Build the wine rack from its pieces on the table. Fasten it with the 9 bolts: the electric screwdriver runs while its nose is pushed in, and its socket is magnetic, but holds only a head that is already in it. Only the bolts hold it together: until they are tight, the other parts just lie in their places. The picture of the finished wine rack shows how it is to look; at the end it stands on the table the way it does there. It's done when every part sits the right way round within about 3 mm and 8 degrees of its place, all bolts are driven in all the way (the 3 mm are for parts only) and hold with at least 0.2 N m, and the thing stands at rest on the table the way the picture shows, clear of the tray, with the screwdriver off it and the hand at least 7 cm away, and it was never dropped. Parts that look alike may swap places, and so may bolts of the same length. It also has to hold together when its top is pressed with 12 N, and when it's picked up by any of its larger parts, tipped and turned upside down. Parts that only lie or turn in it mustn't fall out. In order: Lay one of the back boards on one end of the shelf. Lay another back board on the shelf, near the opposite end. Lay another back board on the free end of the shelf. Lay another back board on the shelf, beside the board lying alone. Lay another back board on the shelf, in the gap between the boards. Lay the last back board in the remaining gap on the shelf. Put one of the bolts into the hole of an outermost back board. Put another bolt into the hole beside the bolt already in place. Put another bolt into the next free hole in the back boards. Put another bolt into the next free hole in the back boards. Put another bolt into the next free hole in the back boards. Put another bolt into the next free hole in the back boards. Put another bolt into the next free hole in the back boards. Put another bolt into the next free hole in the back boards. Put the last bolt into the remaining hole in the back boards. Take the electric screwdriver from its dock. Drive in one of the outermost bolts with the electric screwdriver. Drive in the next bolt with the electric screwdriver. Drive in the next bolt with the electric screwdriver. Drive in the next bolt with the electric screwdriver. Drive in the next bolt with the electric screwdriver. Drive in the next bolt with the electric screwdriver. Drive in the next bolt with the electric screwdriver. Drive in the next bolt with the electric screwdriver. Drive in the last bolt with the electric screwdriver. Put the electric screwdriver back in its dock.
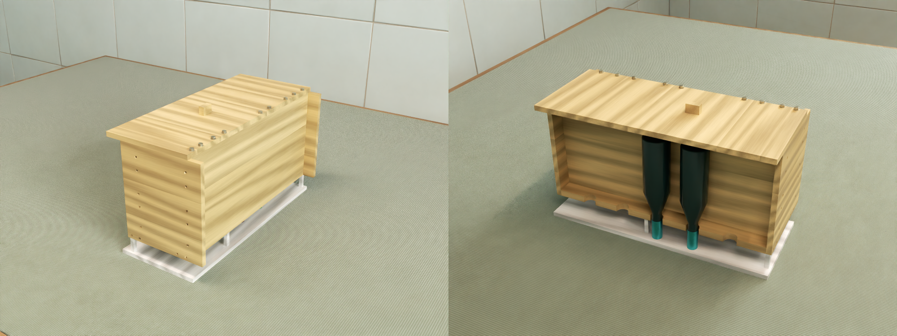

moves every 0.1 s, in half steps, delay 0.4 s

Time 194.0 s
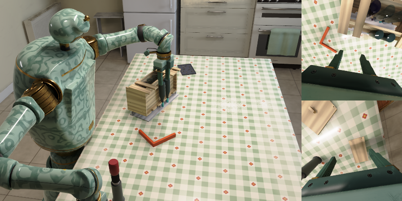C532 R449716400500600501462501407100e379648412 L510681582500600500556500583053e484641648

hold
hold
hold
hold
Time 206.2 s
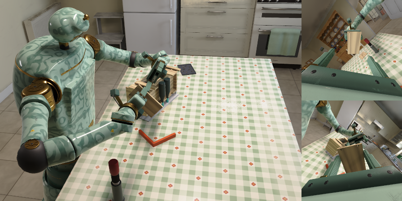C532 R485654515521508598560420494069e418646415 L497657541481500402451587509101e468681652

R504496537
R499500517
hold
hold
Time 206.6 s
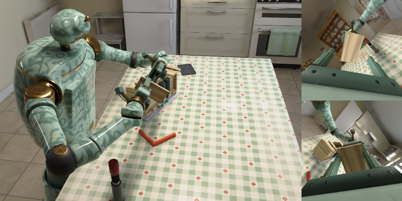C532 R489654530519500598549413491069e432654421 L497657541481500402451586509101e469682652

R500498500
hold
hold
hold
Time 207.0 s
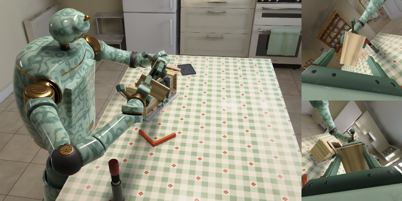C532 R489654532520500598549413490069e433655422 L497657541481500402451587509101e469682652

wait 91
Le502494504
Le507476513
Le509462520
Le508458519
Le508462516
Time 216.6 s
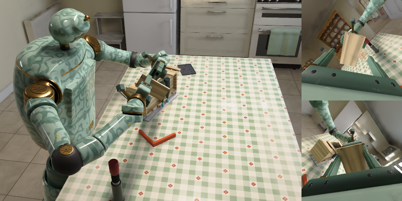C532 R489654532520500598549414490069e433655422 L497657541481500402451587509101e469681652

hold
hold
hold
hold
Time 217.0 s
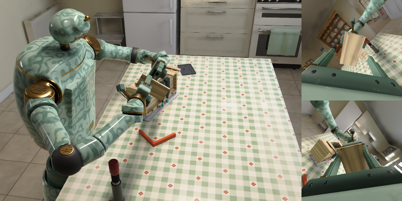C532 R489654532520500598549413490069e433655422 L497657541481500402451587509101e471673656

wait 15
L497500498500500500491
L495500483
L492498468500502500484e514512476
L493498464
L493498467
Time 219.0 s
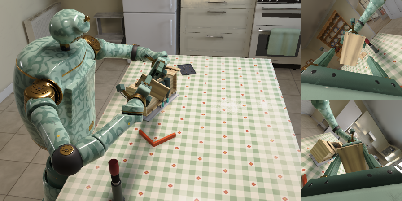C532 R489654532520500598549414490069e433655422 L497657541481500402451587509101e471673656

L494498472
L495498478
L496500486
hold
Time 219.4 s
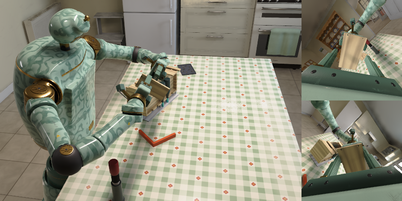C532 R489654532520500598549413490069e433655422 L495657535480500402451586510085e474674651

hold
L499498502500500500483
hold
hold
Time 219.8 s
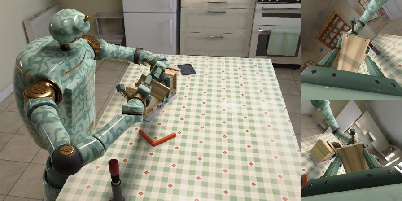C532 R489654532520500598549414490069e433655422 L494657531480500402451586510085e476675648

hold
L500500500501500498497
hold
hold
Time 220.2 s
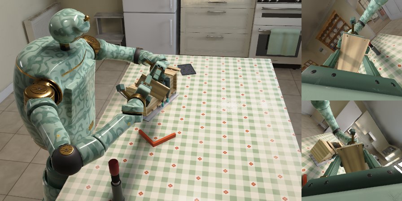C532 R489654532520500598549414490069e433655422 L494657531480500402451586510070e476675649

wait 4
R497498500500498500515
hold
hold
hold
L497498500
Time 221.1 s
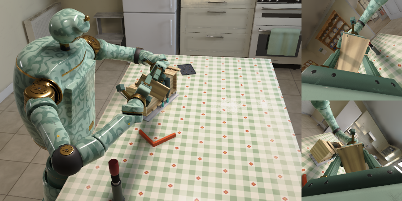C532 R489654532520500598549413490078e433655422 L495657531480500402451587510070e476674648

hold
R500500497
R499500492
R497498485 L500498503
R495498478 L501498506
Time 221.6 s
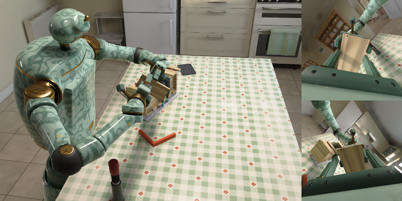C532 R489654532519500598549413490084e433655422 L494657531480501402451587510070e476674649

R492498468 L501500511
R490498458 L502500517
R488502454494500501500 L503498525
R488508457485500503500 L503498531e480514515
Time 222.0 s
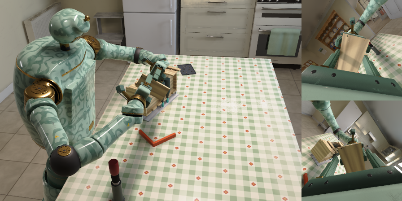C532 R489654529519500598549413490084e431655421 L495657531480501402451587510070e476674649

R485516452472500506500 L503500535502502497500
R478526434458500508500 L500506536510504490500
R473530415450500508500 L496512543522506482500
R472532404446500510500 L493520556532508472500
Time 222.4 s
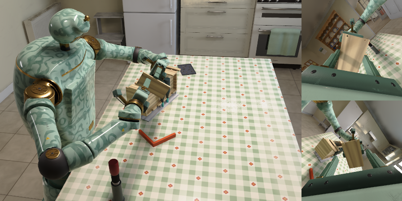C532 R486654520520505598550414495084e423652416 L496657537481501402451587510070e473675652

R473534402443500511500 L493528573540510466500
R473534399440498511500 L494532587547514461500
R472532398440498511500e473472496 L496534594551514459500
R473530396442500512500 L498534598552514457500
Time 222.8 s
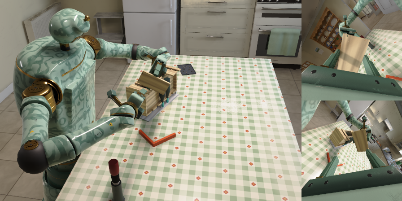C532 R481661503518539590556420523084e411641412 L495660546478518404464590525070e470669659

R471528395442500512500 L497530603554518458500
R471528395440500511500 L496528604554524464500
R473526396440500511500 L499530604555528470500
R473524396442498512500 L499530604555532472500
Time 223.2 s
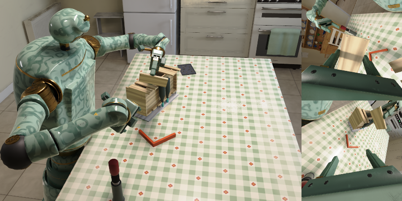C532 R475668481513574566562441553084e404636411 L495667566481556420495581558070e465656668

R474520405447498512500 L497528603557534477500
R477518417454500509500 L497526600557534477500
R481514434462500506500 L500526592556534475500
R486508453473498504500 L500524580553532478500
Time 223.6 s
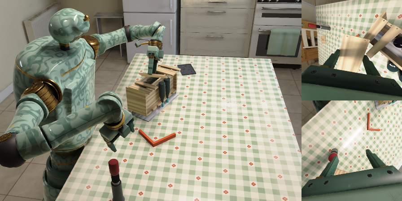C532 R468673458506595530565474571084e401634411 L495673589487586451526550582070e462649671

R491504473483498505500 L500532561540522486500
R496500489 L499546546519512492500
R498498499 L499552530507504498500
R499498502498500499500 L497544513
